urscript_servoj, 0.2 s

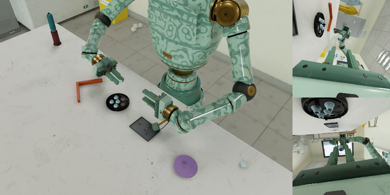R joints 38 37 -48 97 131 -59 111, 450 -36 876, 0 97 -26, -99 -4 -14, 21. L joints 24 37 -28 89 153 -81 19, 440 122 880, 0 -100 1, 0 1 100, 35. Torso joints 288. Camera 989 649 1630, -51 -49 -71, -69 72 0
servoj([0.6671, 0.6490, -0.8403, 1.7002, 2.2799, -1.0346, 1.9459]) # right
rq_move(206) # right
servoj([0.4119, 0.6418, -0.4915, 1.5567, 2.6771, -1.4091, 0.3307]) # left
rq_move(175) # left
set_torso([0.288])

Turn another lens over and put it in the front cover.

servoj([0.7997, 0.6749, -0.9684, 1.7674, 2.0277, -1.0327, 2.1039]) # right
rq_move(210) # right
servoj([0.3444, 0.6784, -0.3676, 1.5048, 2.7562, -1.5849, 0.3725]) # left
